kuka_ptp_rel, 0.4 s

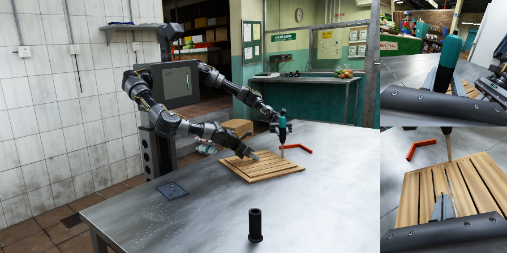R joints 62 13 -93 77 -22 -13 -111, 591 89 40, 33 70 -64, 90 -43 0, 2. L joints 48 41 -70 75 4 27 -121, 685 184 167, 58 -82 0, -82 -58 -1, 32. Torso joints 735. Base. Camera 1369 -1083 588, -71 66 -25, 69 72 -7

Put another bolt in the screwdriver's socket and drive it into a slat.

R: GRIP(3.4)
L: GRIP(0.4)
